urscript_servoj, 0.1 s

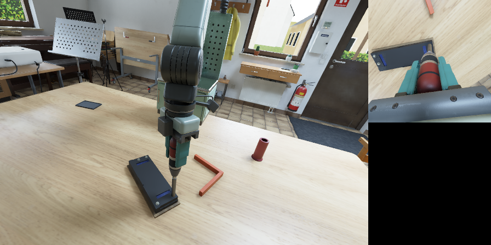R joints -24 43 -7 99 13 35 42, 490 145 171, 5 6 -100, 55 83 8, 35. Camera 804 250 458, -84 -25 -49, -35 93 12
servoj([-0.4181, 0.7462, -0.1297, 1.7284, 0.2252, 0.6185, 0.7286])
rq_move(161)

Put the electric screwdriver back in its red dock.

servoj([-0.2161, 0.6830, 0.0430, 1.9057, 0.3339, 0.4010, 0.5334])
rq_move(188)
